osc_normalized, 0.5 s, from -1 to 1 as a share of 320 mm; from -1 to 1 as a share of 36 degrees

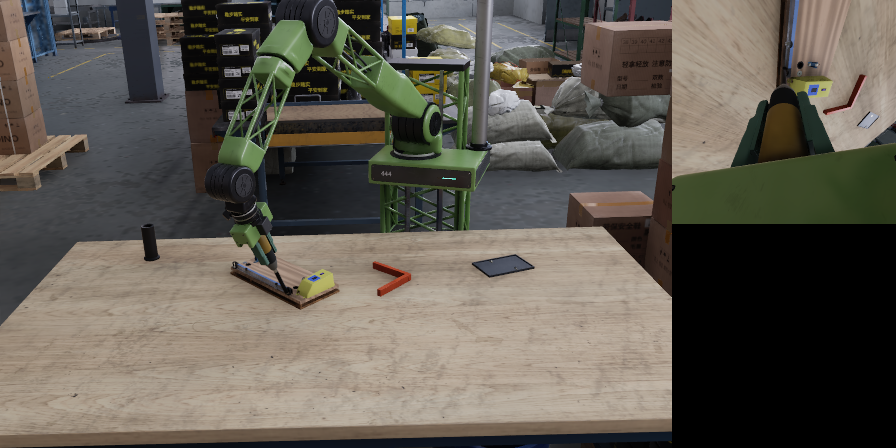R 853 -173 146, -36 17 -92, -92 7 38, 34. Base. Camera 2249 554 845, -87 -34 -37, -35 94 -3

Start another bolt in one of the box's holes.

[-0.005, 0.003, 0.054, -0.013, -0.007, -0.007, 0.54, 0.000, 0.000, 0.000]
